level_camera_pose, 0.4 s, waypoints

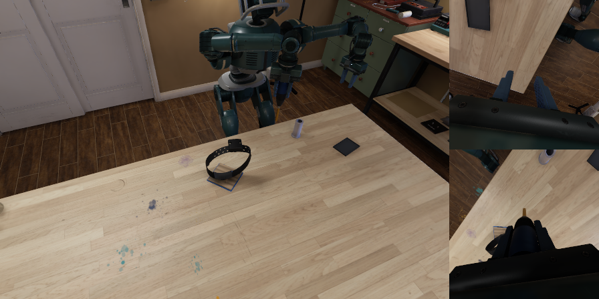R 229 594 879, -1 100 0, 98 0 -20, 38. L 603 695 1124, 0 100 0, -53 0 85, 40. Base. Camera 1691, 0 72 69, 100 0 0
R557649470499600500598500480038 L651674531500600500447500585040 B500500500

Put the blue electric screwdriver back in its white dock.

R588660493500600500580500440028
